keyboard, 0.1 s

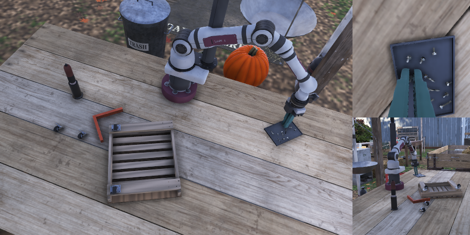R 562 969 639, 3 99 -10, 22 -11 -97, 6. Camera 986, 6 83 56, 100 -7 0

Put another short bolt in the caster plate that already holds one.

> r3 x6
